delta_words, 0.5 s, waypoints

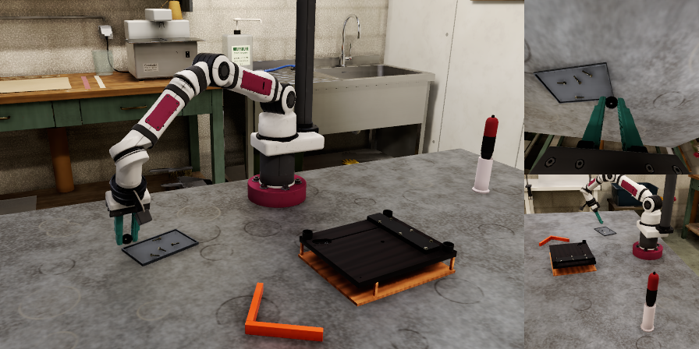R -298 487 942, -21 90 38, -88 0 -48, 21. Camera 537, 0 34 94, 100 0 0

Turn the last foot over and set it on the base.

R right 87 up 11 near 86 tipnear 13 ccw 13 tipright 9 close 11
